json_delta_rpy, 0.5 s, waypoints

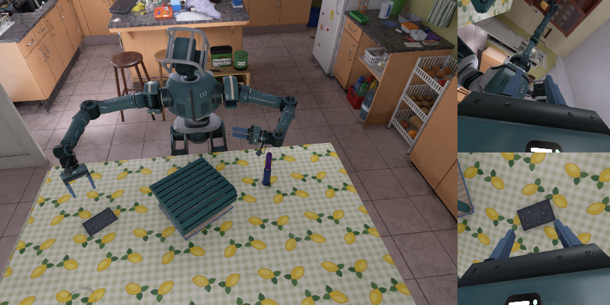R 530 -527 198, 37 21 -91, 50 -87 0, 80. L 366 202 347, -29 -95 7, 36 -4 93, 46. Base. Camera 1468 83 1283, -72 6 -70, 10 100 -2

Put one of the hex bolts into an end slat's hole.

{"right": {"position": {"x": 0.1, "y": 0.0, "z": 0.0}}, "left": {"position": {"x": 0.0, "y": 0.1, "z": 0.0}}, "base": {"forward": 0.0, "left": -8.2, "turn_left": -0.1}}
